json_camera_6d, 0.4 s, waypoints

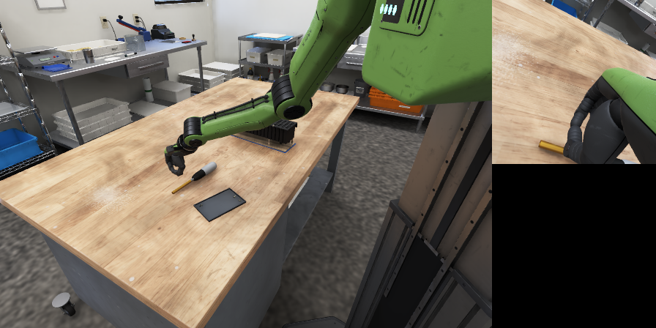R -242 34 932, -9 86 51, -67 -43 61, 0, tips 17 39 106, 19 51 108, 7 45 64, -10 43 57. Base. Camera 606, 0 -84 -54
{"arm": {"position": [-0.242, 0.034, 0.932], "rotation": [-0.739, 0.289, -0.609, -0.669, -0.430, 0.607], "gripper": 0.000, "thumb": [0.017, 0.039, 0.106], "index": [0.019, 0.051, 0.108], "middle": [0.007, 0.045, 0.064], "ring": [-0.010, 0.043, 0.057]}, "base": [0.000, 0.000, 0.000]}

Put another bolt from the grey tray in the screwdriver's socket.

{"arm": {"position": [-0.246, 0.034, 0.934], "rotation": [-0.712, 0.315, -0.628, -0.697, -0.430, 0.574], "gripper": 0.000, "thumb": [0.018, 0.041, 0.104], "index": [0.019, 0.048, 0.105], "middle": [0.007, 0.044, 0.064], "ring": [-0.010, 0.042, 0.057]}, "base": [0.000, 0.000, -0.001]}
